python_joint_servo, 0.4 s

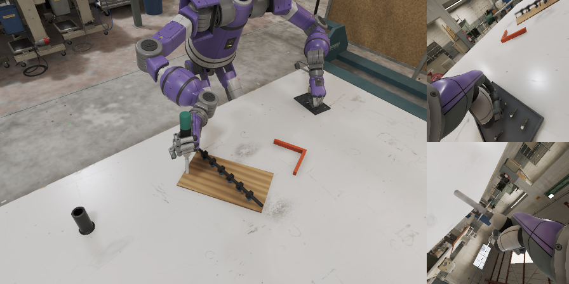R joints 104 69 -88 88 -10 -74 14, 588 -600 1008, -1 -100 1, 100 -1 0, 0, tips 35 63 103, 20 37 69, 6 36 68, -9 33 63. L joints 48 60 -42 123 37 -54 29, 448 190 758, 3 -1 -100, -90 44 -3, 0, tips 17 -38 105, 19 -55 107, 6 -44 67, -10 -41 60. Torso joints 369. Base. Camera 1149 -800 1596, -61 39 -69, 53 85 1
right.servo_j([1.822, 1.197, -1.535, 1.539, -0.170, -1.291, 0.244])
right.gripper.move(0.000)
right.move_thumb(0.035, 0.063, 0.103)
right.move_index(0.020, 0.037, 0.069)
right.move_middle(0.006, 0.036, 0.068)
right.move_ring(-0.009, 0.033, 0.063)
left.servo_j([0.843, 1.050, -0.737, 2.150, 0.649, -0.939, 0.498])
left.gripper.move(0.000)
left.move_thumb(0.017, -0.038, 0.105)
left.move_index(0.019, -0.055, 0.107)
left.move_middle(0.006, -0.044, 0.067)
left.move_ring(-0.010, -0.041, 0.060)
torso.move(0.369)
base.move(0.000, 0.000, 0.000)

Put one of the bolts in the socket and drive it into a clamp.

right.servo_j([1.824, 1.199, -1.533, 1.542, -0.165, -1.290, 0.242])
right.move_thumb(0.034, 0.064, 0.102)
right.move_index(0.021, 0.047, 0.058)
right.move_middle(0.005, 0.042, 0.057)
right.move_ring(-0.010, 0.043, 0.052)
left.servo_j([0.824, 1.064, -0.734, 2.157, 0.641, -0.924, 0.505])
left.move_thumb(0.018, -0.039, 0.105)
left.move_index(0.019, -0.054, 0.106)
left.move_middle(0.007, -0.044, 0.066)
